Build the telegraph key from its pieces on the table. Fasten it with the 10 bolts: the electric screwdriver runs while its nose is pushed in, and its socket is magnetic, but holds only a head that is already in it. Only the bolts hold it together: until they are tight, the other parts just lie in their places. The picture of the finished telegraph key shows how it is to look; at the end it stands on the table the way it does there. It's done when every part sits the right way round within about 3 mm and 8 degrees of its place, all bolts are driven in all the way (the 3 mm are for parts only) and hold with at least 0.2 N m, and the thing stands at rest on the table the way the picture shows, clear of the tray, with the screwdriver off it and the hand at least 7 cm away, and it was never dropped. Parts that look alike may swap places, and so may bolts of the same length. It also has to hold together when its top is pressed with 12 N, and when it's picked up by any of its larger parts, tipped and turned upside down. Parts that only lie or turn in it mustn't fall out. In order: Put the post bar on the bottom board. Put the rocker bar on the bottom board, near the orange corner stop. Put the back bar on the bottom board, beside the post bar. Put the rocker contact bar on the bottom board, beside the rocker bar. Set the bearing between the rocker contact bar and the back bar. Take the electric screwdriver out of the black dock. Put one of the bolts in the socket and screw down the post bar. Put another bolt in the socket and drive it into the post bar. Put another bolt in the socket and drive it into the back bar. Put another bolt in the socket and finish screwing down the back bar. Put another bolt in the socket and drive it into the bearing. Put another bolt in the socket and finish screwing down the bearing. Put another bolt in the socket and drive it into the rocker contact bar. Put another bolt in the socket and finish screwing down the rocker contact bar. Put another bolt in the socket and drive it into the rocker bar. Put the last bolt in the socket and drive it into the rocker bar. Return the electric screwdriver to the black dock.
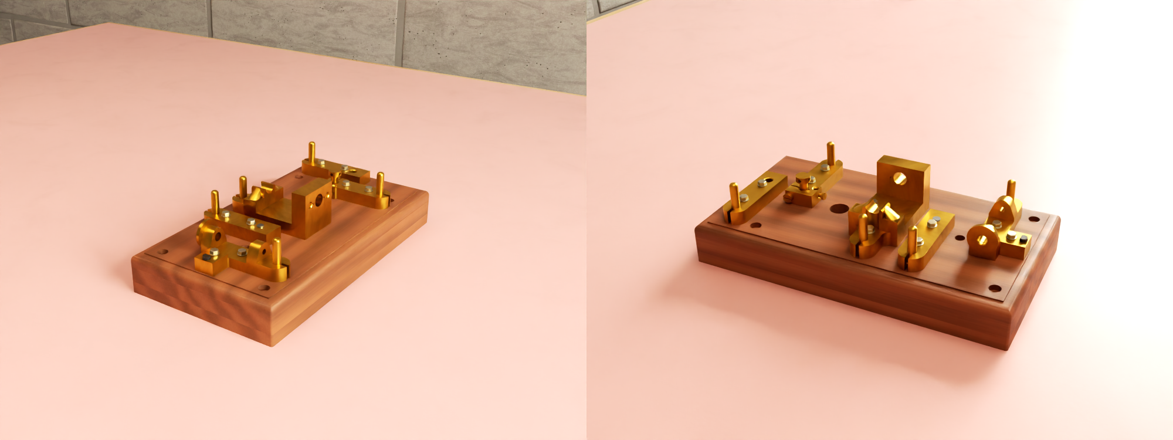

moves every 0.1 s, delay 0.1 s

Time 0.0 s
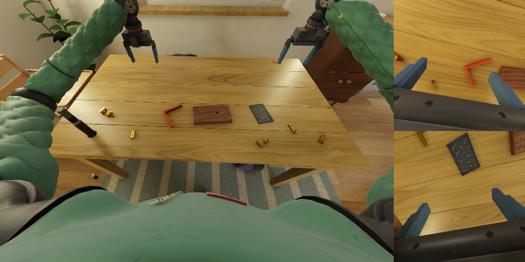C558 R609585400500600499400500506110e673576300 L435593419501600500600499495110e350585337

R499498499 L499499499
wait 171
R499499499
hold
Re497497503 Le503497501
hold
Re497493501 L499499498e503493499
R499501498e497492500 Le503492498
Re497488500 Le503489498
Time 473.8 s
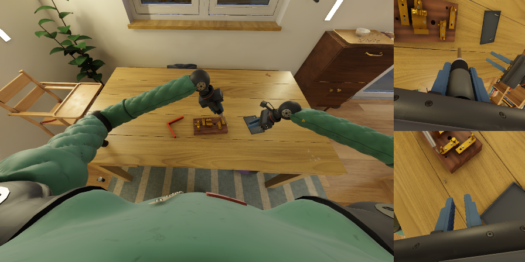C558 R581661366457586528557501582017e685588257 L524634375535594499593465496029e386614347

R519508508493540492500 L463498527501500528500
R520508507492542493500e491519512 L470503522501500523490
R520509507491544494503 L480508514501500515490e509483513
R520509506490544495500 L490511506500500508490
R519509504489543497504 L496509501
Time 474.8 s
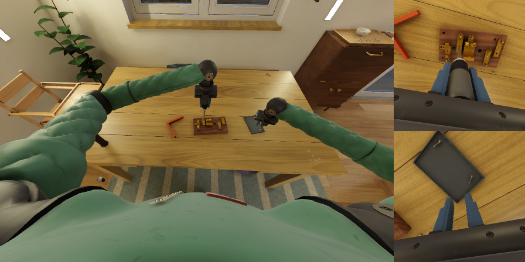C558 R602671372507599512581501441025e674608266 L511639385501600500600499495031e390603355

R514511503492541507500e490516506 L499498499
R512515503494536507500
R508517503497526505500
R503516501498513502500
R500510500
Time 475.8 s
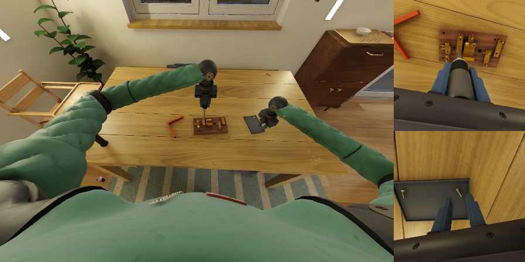C558 R607681373500600500538500407025e671615266 L511639385501600500600499495031e389603355

hold
hold
hold
hold
hold
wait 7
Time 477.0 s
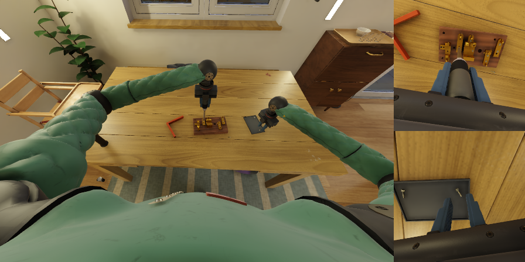C558 R607681373500600500538500407025e671615266 L511639385501600500600499495031e389603355

hold
hold
hold
hold
hold
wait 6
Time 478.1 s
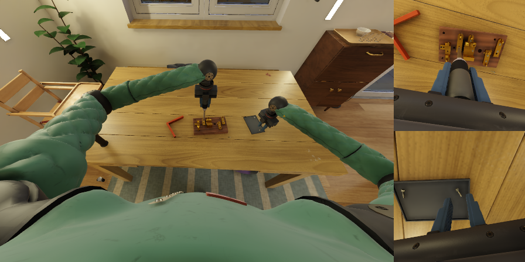C558 R607681373500600500538500407025e671615266 L511639385501600500600499495031e389603355

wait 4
L499499499
L500500499
L500502499
L499503499
L499503499
L499503498
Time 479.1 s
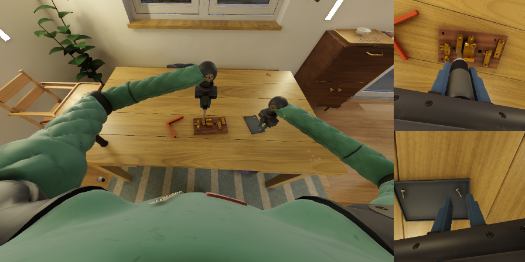C558 R607681373500600500538500407025e671615266 L511641385501600500600499495031e390603355

L498504498
L498505499
L499505499
L499505499
L499503499
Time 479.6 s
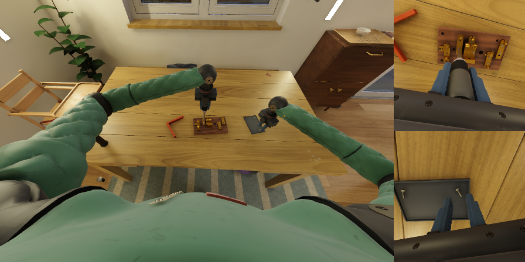C558 R607681373500600500538500407025e671615266 L511644385501600500600499495031e389605354

hold
R499498499
hold
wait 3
L499499498
L500499497
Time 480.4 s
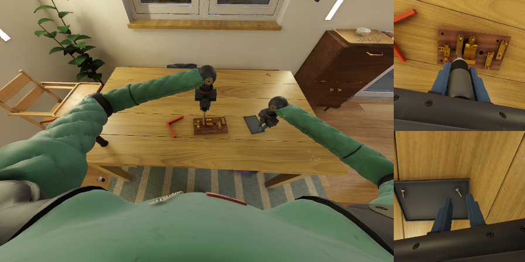C558 R607681373500600500538500407025e671615266 L511645385501600501600499495031e389605354

hold
hold
L500499500
hold
L499500500
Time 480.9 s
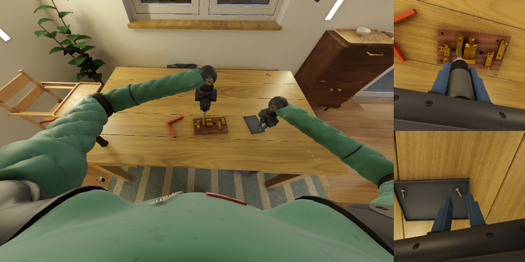C558 R607681373500600500538500407025e671615266 L512644385500600500600500495031e390605354

L498499500
L498499500
L497499499
L498499498
L498499497
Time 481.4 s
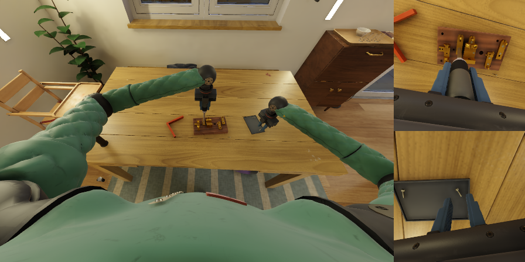C558 R607681373500600500538500407025e671615266 L511644385501600500600499495031e389605353

L499499498
L500499499
hold
hold
hold
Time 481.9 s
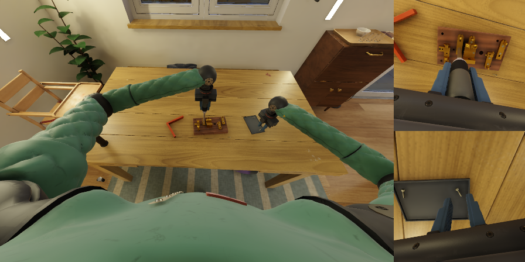C558 R607681373500600500538500407025e671615266 L511645385501600500600499495031e389605354

hold
hold
hold
L500499498
hold
hold
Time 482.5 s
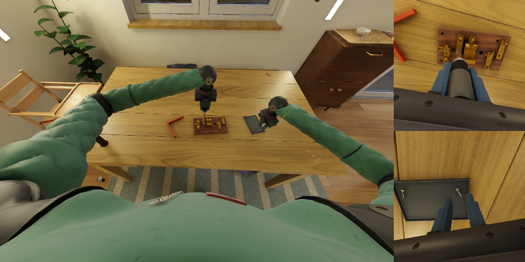C558 R607681373500600500538500407025e671615266 L512644384501600501600499495031e390605354

L499500498
L498500498
L497500499
L497500500
L498500501
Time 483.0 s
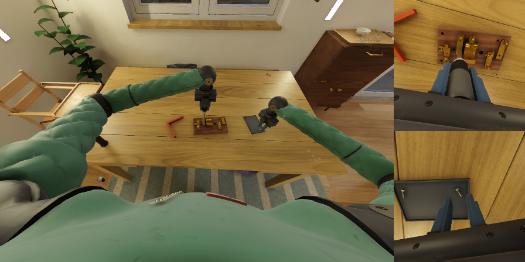C558 R607681373500600500538500407025e671615266 L511645385501600500600499495031e389605354

L500500501
L501499500
L501499499
L501499498
L499499498
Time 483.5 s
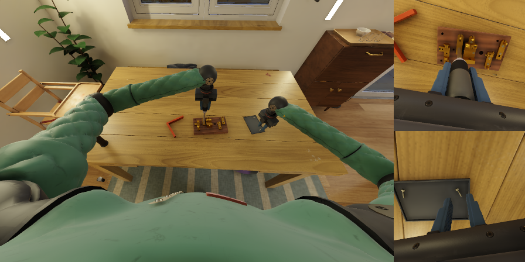C558 R607681373500600500538500407025e671615266 L512644385500600500600500495031e390605354

hold
hold
hold
hold
hold
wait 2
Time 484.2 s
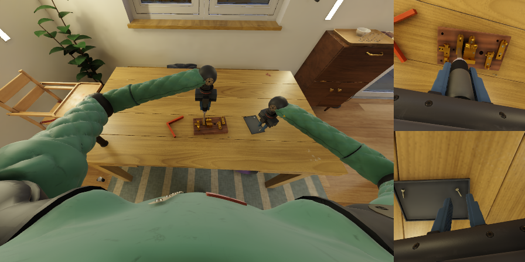C558 R607681373500600500538500407025e671615266 L512645385500600500600500495031e390605354

L499500499
L499502499
hold
L499502498
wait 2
L499502499
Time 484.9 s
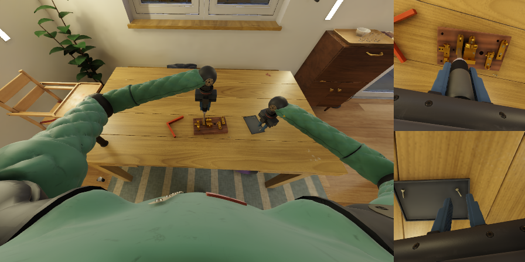C558 R607681373500600500538500407025e671615266 L511645385501600501600499495031e390606354

hold
L499502498
L499502498
hold
L499503499
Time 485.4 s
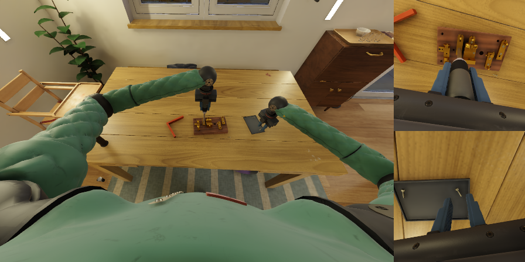C558 R607681373500600500538500407025e671615266 L511645385501600501600499495031e390606354

hold
hold
hold
hold
hold
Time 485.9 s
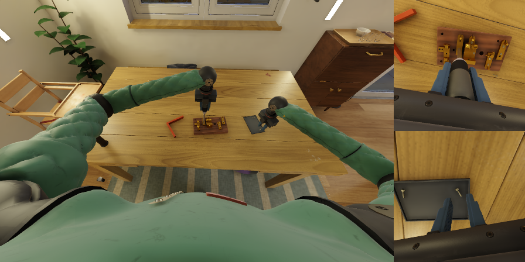C558 R607681373500600500538500407025e671615266 L511646385501600501600499495031e390606354

hold
Le512532486
hold
hold
hold
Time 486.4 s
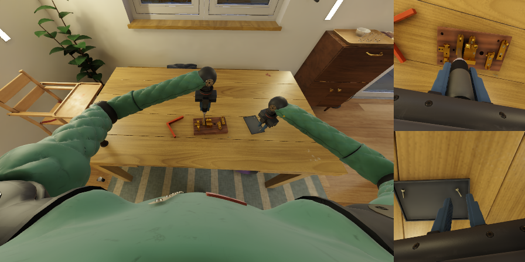C558 R607682373500600500538500407025e670615266 L511646385501600500600499495031e392614350

L499503498
hold
L499503498
hold
hold
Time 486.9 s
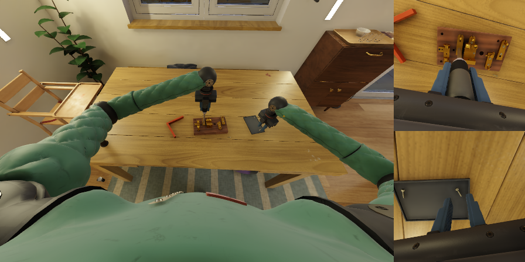C558 R607682373500600500538500407025e670615266 L511646385501600501600499495031e392614350

hold
L499503499
hold
hold
hold
